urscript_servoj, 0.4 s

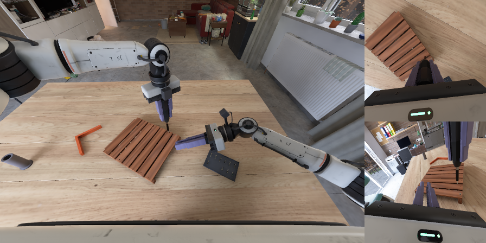R joints 38 45 -61 102 -59 47 -48, 386 13 145, -9 94 -33, 88 -8 -46, 10. L joints 99 18 -103 79 -79 82 94, 512 72 181, -1 0 -100, 57 -82 -1, 29. Torso joints 373. Base. Head 0 50. Camera 147 0 577, 64 0 -77, 0 -100 0
servoj([0.6718, 0.7804, -1.0719, 1.7864, -1.0250, 0.8232, -0.8296]) # right
rq_move(236) # right
servoj([1.7249, 0.3124, -1.7945, 1.3831, -1.3848, 1.4338, 1.6480]) # left
rq_move(197) # left
set_torso([0.373])
set_base([0.000, 0.000, 0.0000])
set_head([-0.0009, 0.8732])

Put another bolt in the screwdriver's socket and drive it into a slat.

servoj([1.0238, 0.7856, -1.3310, 1.8232, -1.1910, 1.0315, 0.0428]) # right
rq_move(235) # right
servoj([1.6954, 0.2870, -1.8061, 1.3421, -1.4079, 1.4064, 1.6351]) # left
rq_move(255) # left
